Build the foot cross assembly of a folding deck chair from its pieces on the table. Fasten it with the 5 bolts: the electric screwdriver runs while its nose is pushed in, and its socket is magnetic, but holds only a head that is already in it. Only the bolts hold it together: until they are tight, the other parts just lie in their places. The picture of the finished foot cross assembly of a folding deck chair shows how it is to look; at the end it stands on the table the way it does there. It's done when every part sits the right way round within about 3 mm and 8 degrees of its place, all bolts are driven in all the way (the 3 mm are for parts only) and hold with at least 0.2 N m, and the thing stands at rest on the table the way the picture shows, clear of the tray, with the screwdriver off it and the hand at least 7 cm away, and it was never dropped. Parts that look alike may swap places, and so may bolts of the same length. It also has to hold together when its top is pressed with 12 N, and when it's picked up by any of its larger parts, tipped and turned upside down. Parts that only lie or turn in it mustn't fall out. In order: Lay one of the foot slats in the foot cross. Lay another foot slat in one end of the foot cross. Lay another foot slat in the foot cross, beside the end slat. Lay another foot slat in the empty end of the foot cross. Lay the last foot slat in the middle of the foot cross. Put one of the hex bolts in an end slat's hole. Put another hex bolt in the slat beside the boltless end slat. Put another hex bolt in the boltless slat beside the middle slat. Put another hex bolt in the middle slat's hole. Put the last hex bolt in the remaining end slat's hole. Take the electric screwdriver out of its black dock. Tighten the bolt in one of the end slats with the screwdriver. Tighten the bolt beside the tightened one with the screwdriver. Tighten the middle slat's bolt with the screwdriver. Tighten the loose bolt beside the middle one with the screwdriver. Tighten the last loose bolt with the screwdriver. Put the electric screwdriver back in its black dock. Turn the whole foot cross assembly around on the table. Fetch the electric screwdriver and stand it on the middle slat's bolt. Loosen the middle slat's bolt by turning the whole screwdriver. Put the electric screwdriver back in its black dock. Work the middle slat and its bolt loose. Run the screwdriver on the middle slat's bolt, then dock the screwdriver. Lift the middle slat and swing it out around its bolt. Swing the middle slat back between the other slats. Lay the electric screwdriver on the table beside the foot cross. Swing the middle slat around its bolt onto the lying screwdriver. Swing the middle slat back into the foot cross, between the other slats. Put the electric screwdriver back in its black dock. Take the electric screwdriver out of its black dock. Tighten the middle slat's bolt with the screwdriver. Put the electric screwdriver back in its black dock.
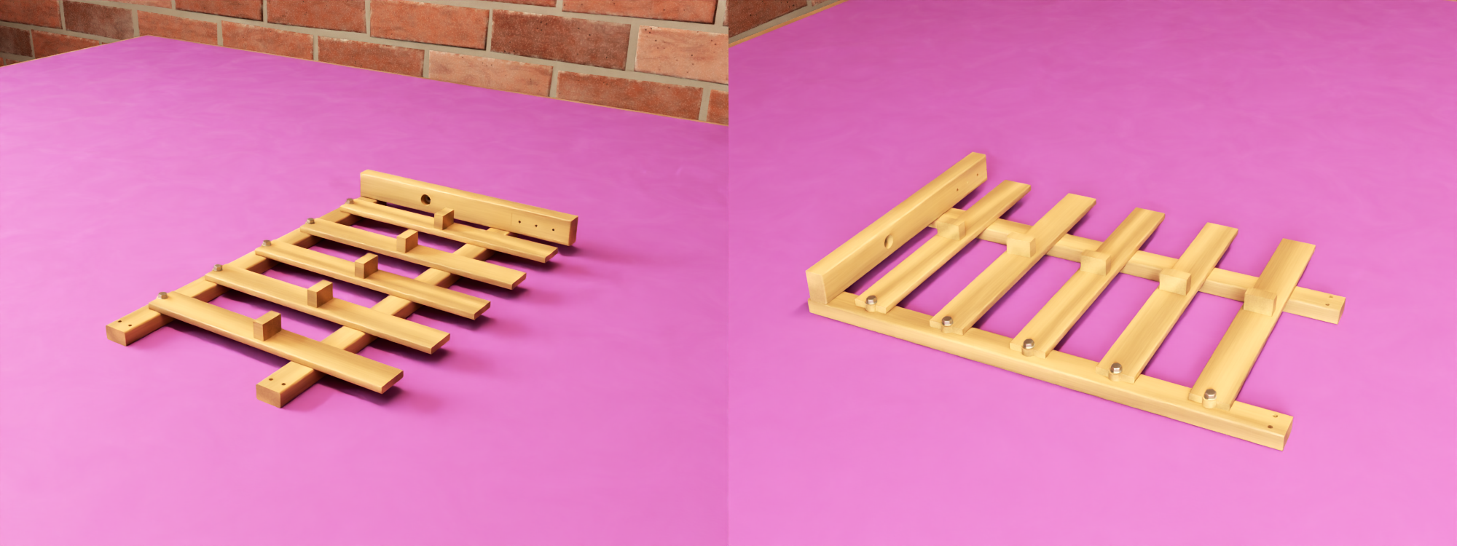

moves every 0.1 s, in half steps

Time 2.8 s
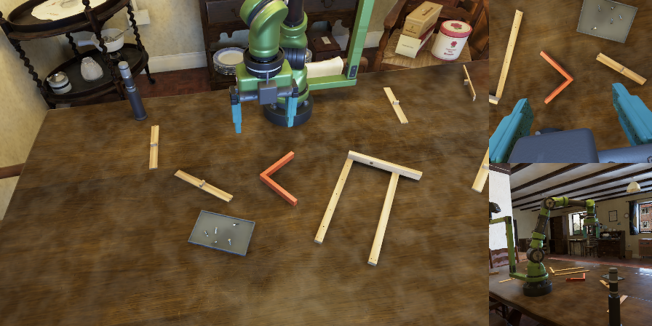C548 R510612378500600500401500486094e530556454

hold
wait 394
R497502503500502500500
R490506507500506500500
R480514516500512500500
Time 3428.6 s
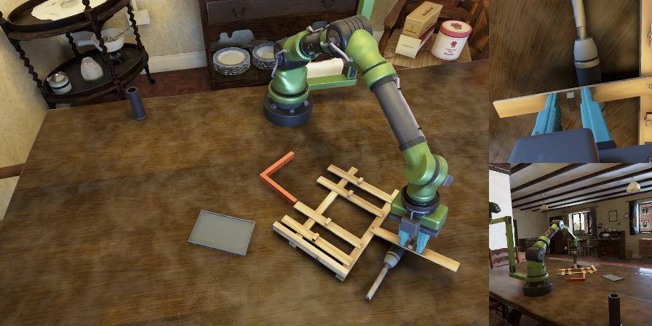C548 R594673343518597485427523564026e556586417

R500506500
hold
R500502500
hold
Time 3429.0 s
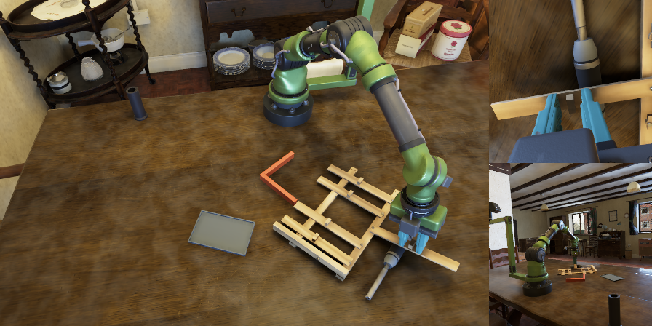C548 R594674343518597485427523564026e556586417

R500500500
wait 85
R500500500500500500474
hold
hold
hold
hold
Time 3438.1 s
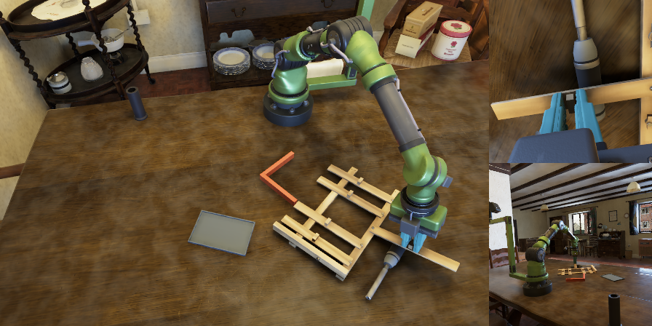C548 R594674343518597485427523564008e556586417

hold
hold
hold
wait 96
R501500501501500501500
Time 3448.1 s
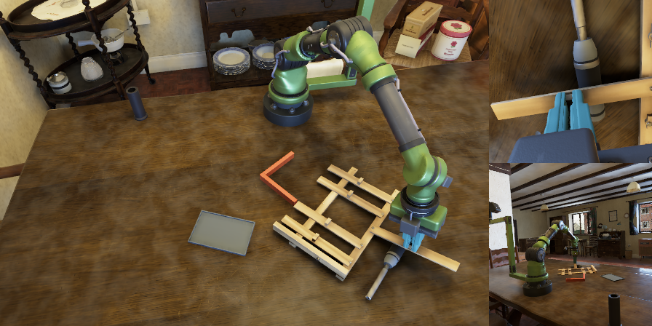C548 R594674343517597485427523564007e556586417

R501500501501498501500
R501498501
hold
R501496501501500501500
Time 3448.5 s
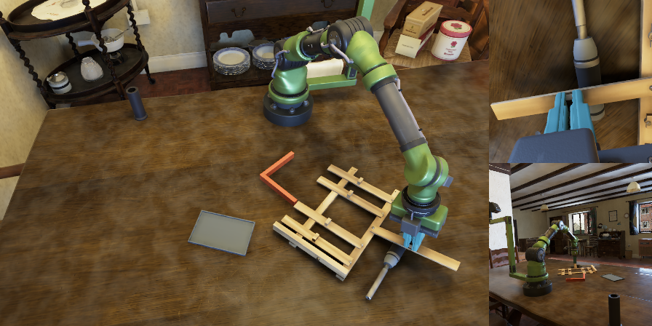C548 R594673343517598486426522564007e557587417

hold
hold
R499500501
hold
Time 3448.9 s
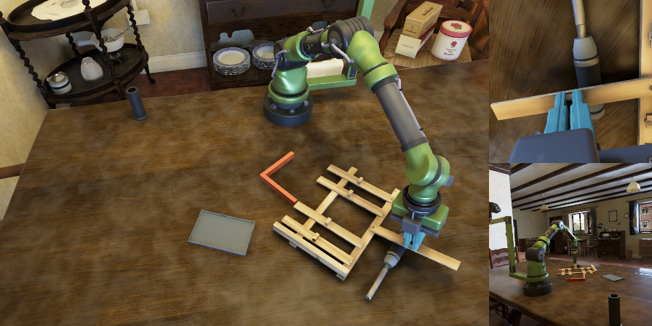C548 R594673343517598486426522564007e557587417

hold
R500500500500500503500
hold
hold
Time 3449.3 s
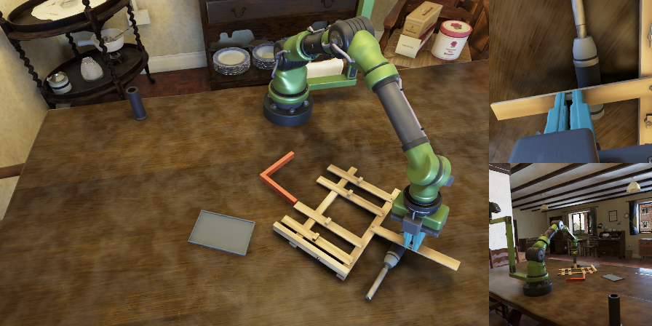C548 R594673343516598486426521564007e557587417

hold
hold
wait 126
R501500501
R503502503500498500500
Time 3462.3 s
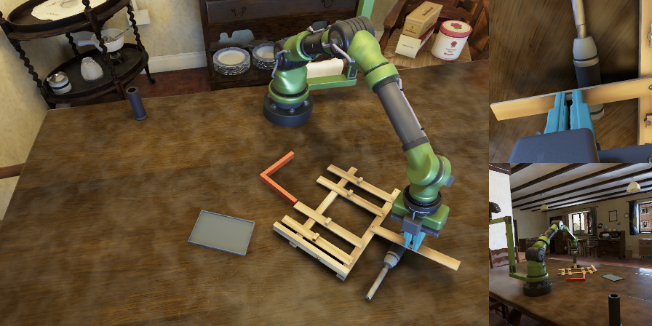C548 R594673343516598486426521564007e558587417

R503500503500496500500
R504498504500492500500
R505498506501490501500
R505500509501486501500
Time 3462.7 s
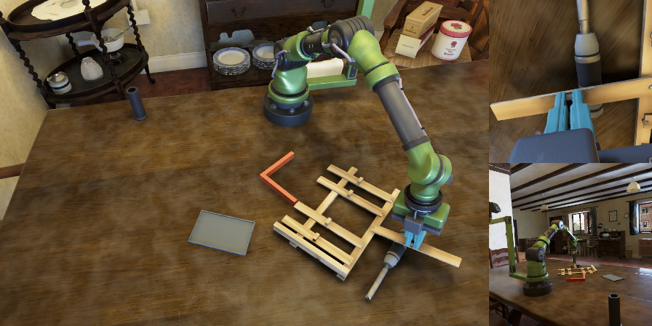C548 R595673344516598487422520560007e557586417

R508500512500482500500
R508500514500478500500
R509500516501476501500
R508500517501476501500
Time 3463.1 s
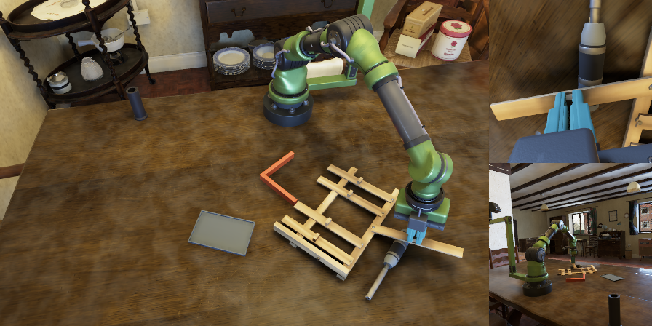C548 R597673347518598490414520546007e557586418

R509498519501474501500
R508498520501472501500
R506500521501472501500
R506502521500474503500
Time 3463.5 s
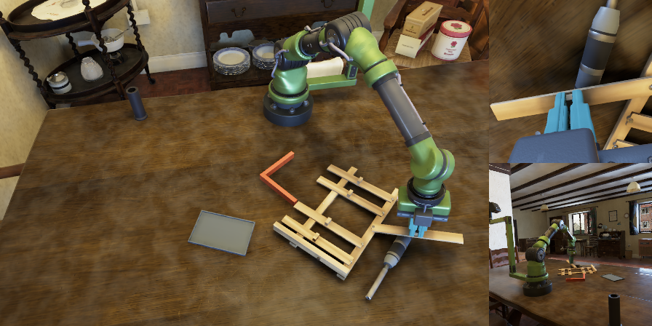C548 R599673352518598494406519527007e555585418

R503502521500474503500
R503500521500472503500
R503500521500474503500
R502500523501474501500
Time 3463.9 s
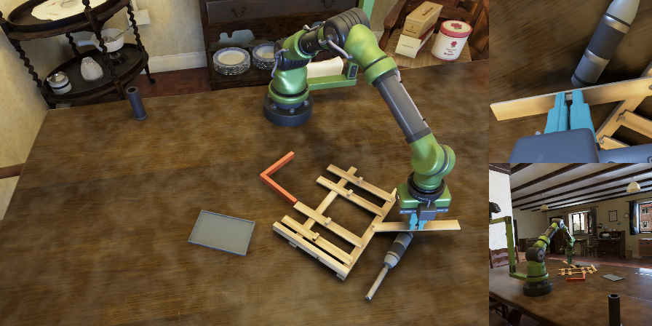C548 R600674356517598498402518507007e555583419

R501500521500472500500
R499502523500474503500
R498504521501474504500
R498504521501474504500
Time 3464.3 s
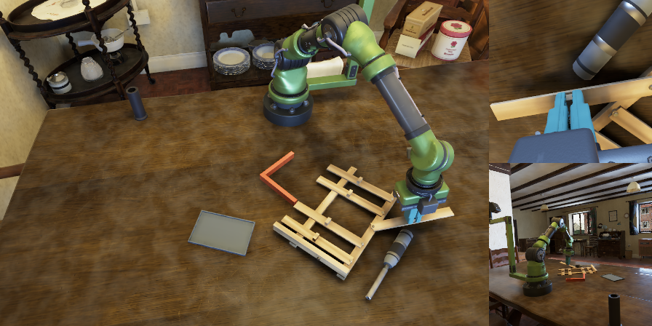C548 R600674361516599501402516487007e554582419

R498504518501474501500
R496504520501474501500
R494506520501474504500
R494504520500474503500
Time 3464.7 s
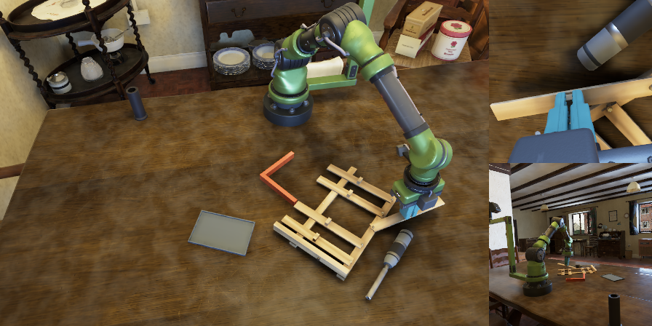C548 R599675365514599505407515467007e553581420

R492502521500474500500
R491500519500472500500
R489500518501472501500
R488500519501474501500
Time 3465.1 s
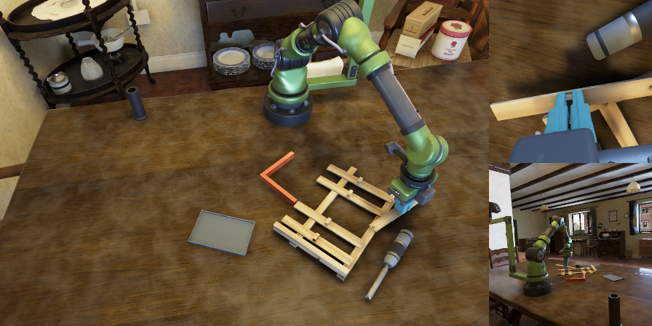C548 R597675370512599508416514448007e551580420

R487500518500474500500
R487500518500472500500
R485500516500474500500
R485500514500474500500
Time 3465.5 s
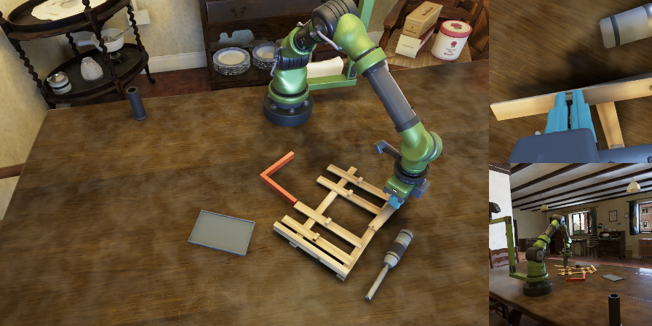C548 R594675374510599510428514432007e548578422

R485500514500474500500
R483500514501472501500
R483500514501472501500
R481500512500474500500
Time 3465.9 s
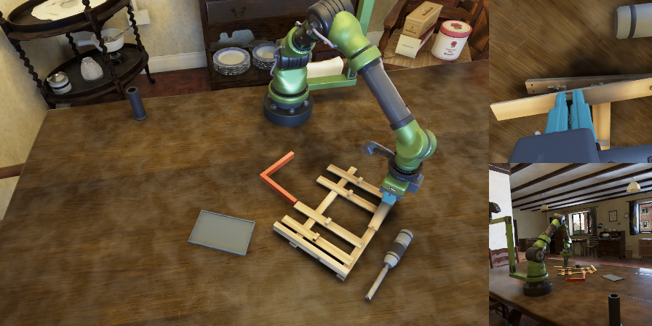C548 R590675377508599512444514418007e546577422

R483500511500474500500
R481500509500472500500
R480500508501472499500
R480500508503474500500
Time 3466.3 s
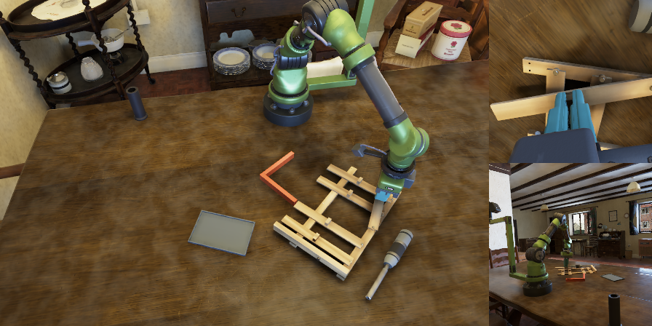C548 R586675379506599514463515408007e543576423

R480498508501474501500
R480498508500474500500
R480498505501474499500
R479500503503472500500
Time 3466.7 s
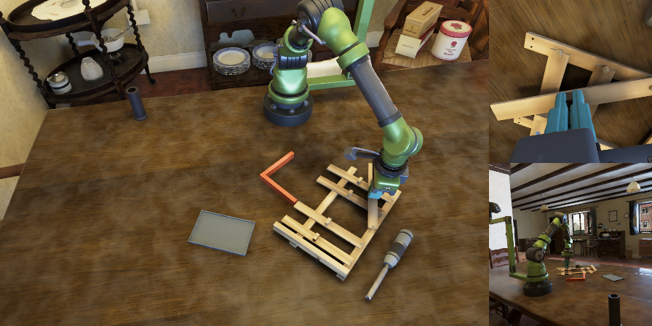C548 R582675380503599515479516403007e540575423

R479500503501472501500e483502497
R479500503500474500500
R479500501500474500500
R479500498501472501500
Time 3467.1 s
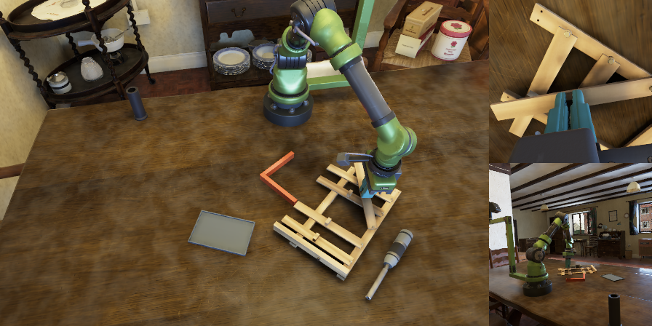C548 R577675381500599516500516401007e537575423

R479500498501472501500
R479500498500474500500
R477500496500474500500
R478500494500472500500
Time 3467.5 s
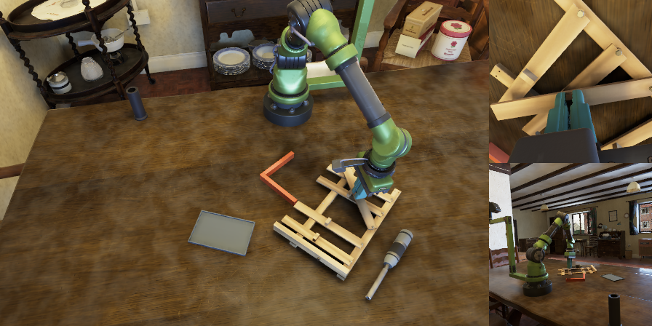C548 R572675380496599516524517404007e535575423

R479500492500472500500
R479500492500474500500
R479500492500474500500
R481500491499474501500
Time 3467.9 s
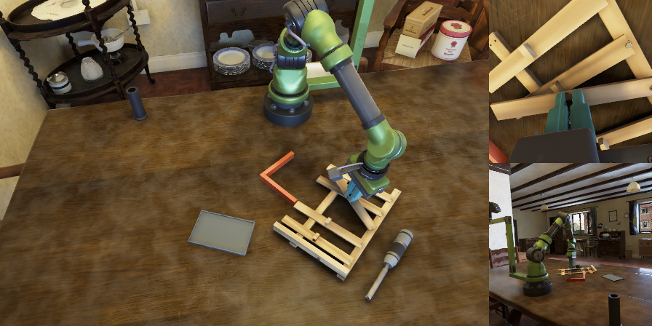C548 R567675379493599515543517412007e533575422

R482500489499474501500
R482502489496474498500
R483506491493478496500
R485508490492480494500
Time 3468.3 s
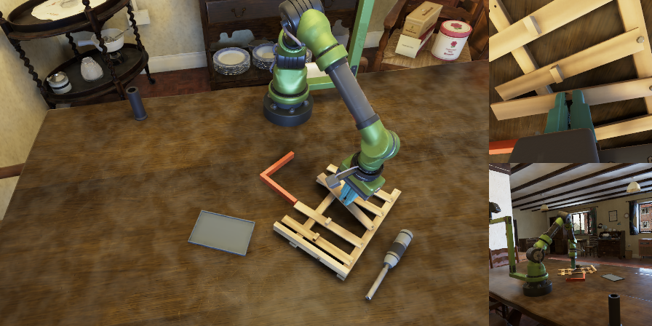C548 R563676376492599511560514421007e531575423

R485508490493480496500
R488506490493482496500
R489506491495484494500
R492506491496486496500
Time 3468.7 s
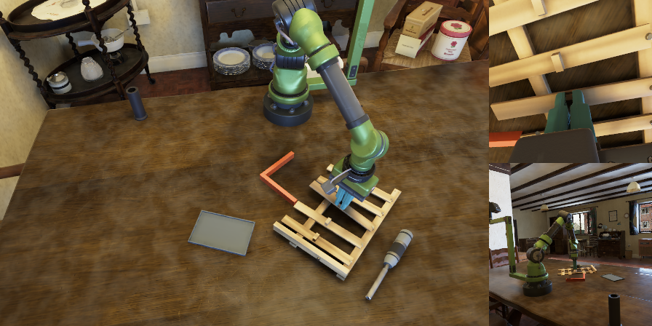C548 R561677374495600505571507430007e527575424

R495504494496490496500
R496504496497494497500
R497502497499496499500
hold
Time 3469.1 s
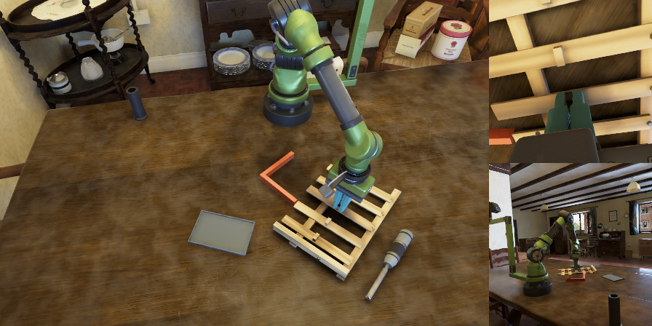C548 R560678373497600503576504435007e526575424

R499500499500498500500
hold
hold
hold
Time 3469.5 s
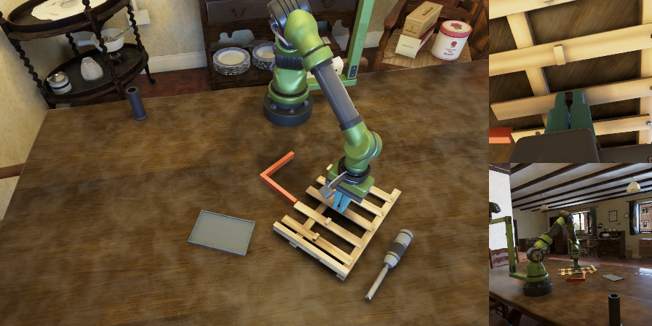C548 R559678373497600503576504435007e526575424

hold
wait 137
R500500500499500499500
R500502500
R500504500499500499500
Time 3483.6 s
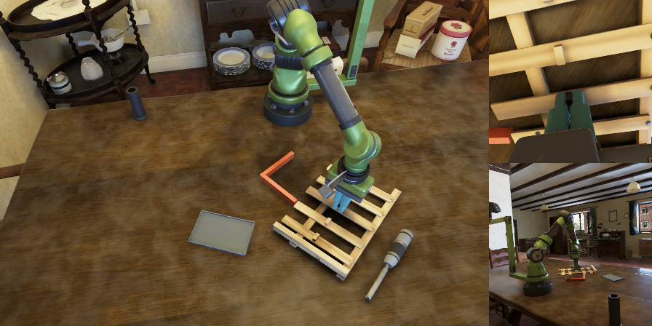C548 R559678373498600502576503436007e525575424

R500504500497500497500
R499502501
R499502501499500499500
R500504500
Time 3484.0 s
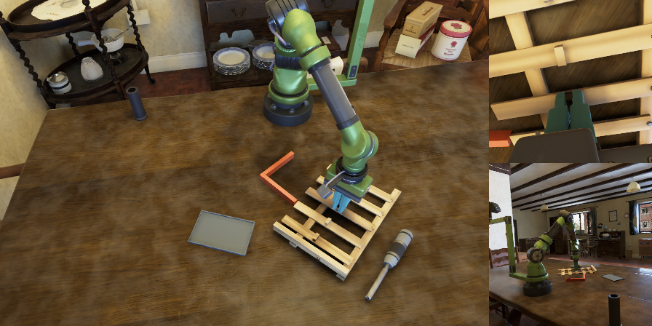C548 R559679373500600500576501436007e525575424

hold
R500504500
R500504500
R500504500500500500500
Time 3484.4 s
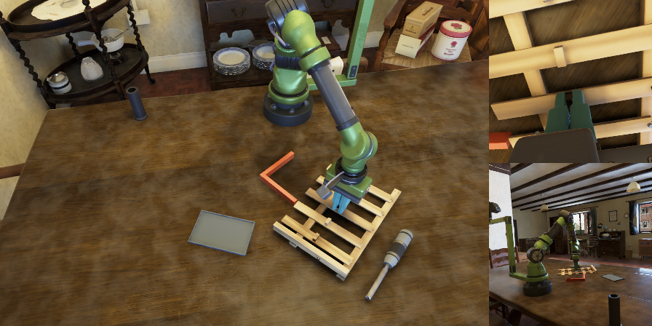C548 R559680373500600500576500436007e524575424

R500504500
hold
hold
hold
